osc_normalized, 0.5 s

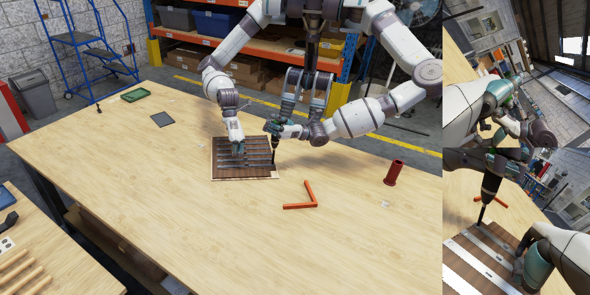R 686 -111 59, 0 0 -100, 81 58 0, 1, tips 24 43 133, 27 73 136, 8 54 93. L 631 -21 234, -4 -97 23, -100 2 -9, 0, tips 85 -117 98, 31 -58 101, 7 -49 89. Base. Camera 1591 313 844, -70 -39 -60, -47 88 -3

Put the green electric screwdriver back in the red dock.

[0.000, 0.000, 0.000, 0.000, 0.000, 0.000, 0.99, 0.000, 0.000, 0.000, 0.000, 0.000, 0.000, 0.000, 0.000, 0.000, 0.000, -0.006, 0.126, 0.000, 0.000, 0.000, 1.00, 0.000, 0.000, 0.000, 0.000, 0.000, 0.000, 0.000, 0.000, 0.000, 0.000, 0.000, 0.000]
